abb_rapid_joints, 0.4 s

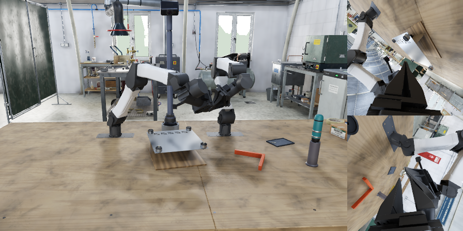R joints 49 37 61 51 25 0, 246 155 195, -55 76 -36, -62 -8 78, 23. L joints -7 -34 128 70 31 -35, 214 185 181, 25 -83 -50, 69 51 -50, 1. Camera 1451 -45 502, -96 4 -27, 4 100 0
T_ROB_R: MoveAbsJ [49.4,36.9,61.0,51.0,24.8,0.4], vmax, fine, tool0;
T_ROB_R: g_MoveTo 22.8;
T_ROB_L: MoveAbsJ [-6.9,-34.1,127.8,69.6,31.4,-35.0], vmax, fine, tool0;
T_ROB_L: g_MoveTo 1.5;

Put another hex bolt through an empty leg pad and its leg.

T_ROB_R: MoveAbsJ [50.0,36.7,61.7,50.2,24.8,0.6], vmax, fine, tool0;
T_ROB_R: g_MoveTo 16.9;
T_ROB_L: g_MoveTo 0.0;
